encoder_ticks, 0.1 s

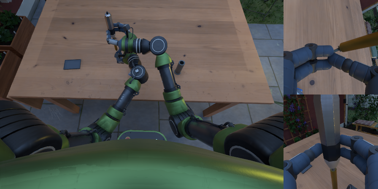R joints -23 13 108 72 -70 38, 586 154 348, 70 71 -10, 72 -70 1, 22, tips 0 -19 144, 12 20 146, -12 20 145. L joints -32 1 103 -82 -55 -141, 590 153 188, 57 64 -52, 75 -15 64, 0, tips 0 4 128, 12 -5 130, -12 -4 130. Torso joints 606. Base. Camera 90 2 825, 36 1 -93, 3 -100 0
1789,2191,3276,2862,1257,2482,22,0,-19,144,12,20,146,-12,20,145,1689,2056,3222,1118,1419,448,0,0,4,128,12,-5,130,-12,-4,130,606,0,0,2048

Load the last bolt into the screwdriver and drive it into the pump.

1789,2191,3277,2862,1257,2482,7,0,4,134,12,0,139,-12,0,138,1685,2056,3224,1117,1416,448,0,0,3,128,12,-3,129,-12,-3,129,606,0,0,2048
